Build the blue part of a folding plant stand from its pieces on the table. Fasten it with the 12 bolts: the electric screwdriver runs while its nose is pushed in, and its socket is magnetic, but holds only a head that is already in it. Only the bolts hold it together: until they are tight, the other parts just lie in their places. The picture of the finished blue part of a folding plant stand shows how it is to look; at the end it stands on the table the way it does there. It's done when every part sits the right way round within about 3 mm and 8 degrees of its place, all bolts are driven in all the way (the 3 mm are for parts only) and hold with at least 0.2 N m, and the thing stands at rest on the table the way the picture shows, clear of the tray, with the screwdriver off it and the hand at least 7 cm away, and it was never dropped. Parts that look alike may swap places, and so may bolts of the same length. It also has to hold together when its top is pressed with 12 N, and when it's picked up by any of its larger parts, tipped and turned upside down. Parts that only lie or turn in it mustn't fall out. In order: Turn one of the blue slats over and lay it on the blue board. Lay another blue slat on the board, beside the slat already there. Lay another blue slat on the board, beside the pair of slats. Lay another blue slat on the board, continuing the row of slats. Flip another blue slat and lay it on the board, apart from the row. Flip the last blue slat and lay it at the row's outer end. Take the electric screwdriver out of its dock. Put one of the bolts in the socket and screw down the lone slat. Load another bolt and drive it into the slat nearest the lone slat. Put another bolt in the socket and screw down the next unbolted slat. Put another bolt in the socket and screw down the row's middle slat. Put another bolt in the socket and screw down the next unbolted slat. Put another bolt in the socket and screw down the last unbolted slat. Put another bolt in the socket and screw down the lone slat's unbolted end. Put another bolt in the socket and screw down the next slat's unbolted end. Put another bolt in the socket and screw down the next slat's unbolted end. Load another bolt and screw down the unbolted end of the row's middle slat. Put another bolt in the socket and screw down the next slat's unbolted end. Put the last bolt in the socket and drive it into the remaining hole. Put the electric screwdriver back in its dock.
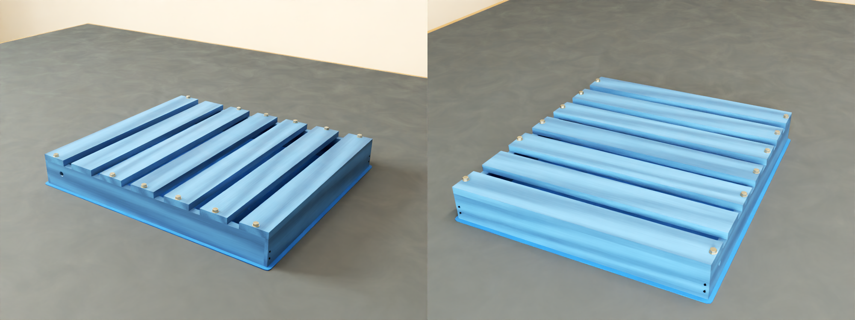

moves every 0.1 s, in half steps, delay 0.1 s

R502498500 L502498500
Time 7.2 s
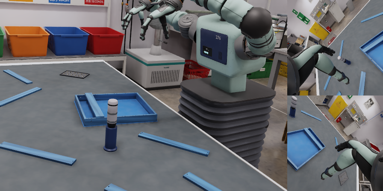C520 R496553630500600499411499454081t513490603i518589604m503589605e516529712 L515545530501600500589499546081t513510603i518411604m503410605e588521490

hold
hold
L504496500
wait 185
Rm500498500
Ri498500500m500483498
Ri496500500m500460486
Ri496500500m501453466
Ri497500500m502467462
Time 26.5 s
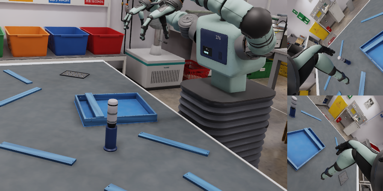C520 R496553630500600499411499454067t513490603i514589604m504550591e516529712 L515545530501600500589499546081t513510603i518411604m503410605e588521490

Rm502487472
Rm501497488
Rm500499496
hold
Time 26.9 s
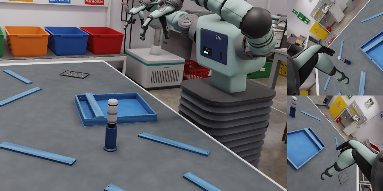C520 R496553630500600499411499454061t513489603i513589604m505536563e516529712 L515545530501600500589499546081t513510603i518411604m503410605e588521490

hold
Li499500500m500510501
Li497500500m500537490
Li496500500m501549470
Li496500500m502537462
Lm501517471
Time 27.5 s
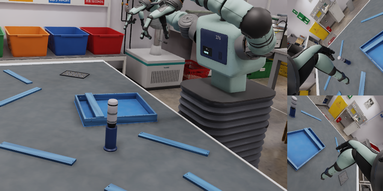C520 R496553630500600499411499454061t513489603i513589604m505536563e516529712 L515545530501600500589499546065t513510603i515411604m504455586e588521490

hold
Lm500502494
Lm500500496
hold
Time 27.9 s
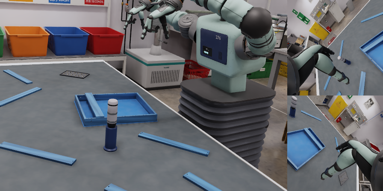C520 R496553630500600499411499454061t513489603i513589604m505536563e516529712 L515545530501600500589499546060t513511603i513412604m505464565e588521490

hold
L504502500
L506512498500496500500
L510526494500492500500t500496501i500505501
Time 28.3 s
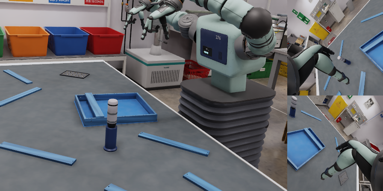C520 R496553630500600499411499454061t513489603i513589604m505536563e516529712 L516547530501600500588499548060t513511603i513412604m505463563e588522490

L514546488500490500500t500492500i500510497
R504496500 L520566486500486500500t500489496i500512491
L524580484500480500500t500487490i500509488
L526586482500478500500t500488487i500508488
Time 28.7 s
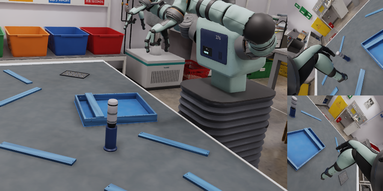C520 R496553630500600499411499454061t513489603i513589604m505536563e516529712 L519561527501600500582499557040t513498600i513427597m505463563e591527487

L524590482500480500500t500492491i500503494
L524590484500480500500t500496495i500503497e504546488
L524590484500478500500t500499500m500500499
L524590482500478500500t500495500i501507499m500500498
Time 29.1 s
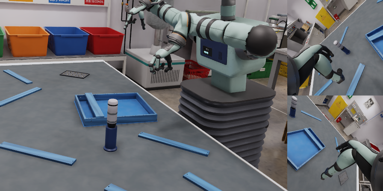C520 R496553630500600499411499454061t513489603i513589604m505536563e516529712 L524582523501600501571499570030t513490591i513432591m505463563e593536484

L524590482500480500500t500489498i501511497m500500497
L524590484500480500500t501488497i502512497
L524590484498478500500t500503499i499495501m500500501
L524592482498478500500
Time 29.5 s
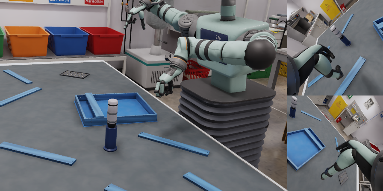C520 R496553630500600499411499454061t513489603i513589604m505536563e516529712 L529603519501600500559499581016t514481590i514441589m505463560e593546483

L522592484500478500500
L522586484500480500500
L522576484500482502500
L518562488500486502500
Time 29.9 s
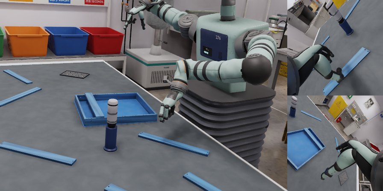C520 R496553630500600499411499454061t513489603i513589604m505536563e516529712 L533623515500600501546499589028t513488590i513433591m505463562e593557483

L514542492500490500500
L508522496
L504508500500498500500
hold
